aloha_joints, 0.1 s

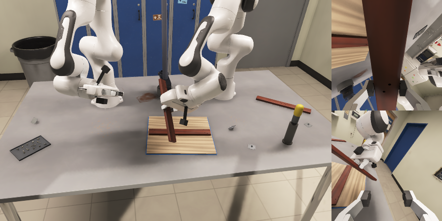R joints -37 -8 20 159 98 89 -1, 471 -281 1045, 44 90 0, 78 -38 50, 56. L joints 24 19 12 123 65 53 2, 459 -60 946, -36 -69 -63, 38 -72 58, 40. Camera 1417 -241 1576, -82 15 -55, 16 99 2
[0.417, 0.330, 0.207, 2.142, 1.134, 0.927, 0.028, 0.50, -0.651, -0.145, 0.347, 2.774, 1.711, 1.553, -0.017, 0.70]

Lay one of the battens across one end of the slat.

[0.557, 0.315, 0.188, 2.198, 0.886, 0.670, 0.131, 0.38, -0.673, -0.145, 0.335, 2.762, 1.679, 1.570, -0.003, 0.70]
